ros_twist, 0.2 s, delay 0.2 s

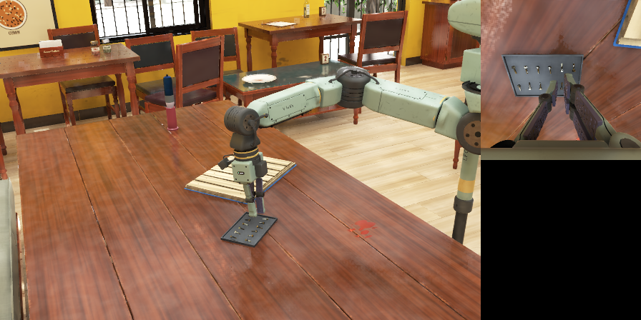R 749 -243 47, -6 8 -99, -77 -64 0, 11. Base. Camera 1226 836 690, -35 -85 -39, -92 40 -5

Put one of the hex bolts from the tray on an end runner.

twist: {linear: {x: 0.000, y: 0.000, z: 0.000}, angular: {x: 0.00, y: 0.00, z: 0.00}}
gripper: {position: 0.011}
cmd_vel: {linear: {x: 0.000, y: 0.000}, angular: {z: 0.00}}
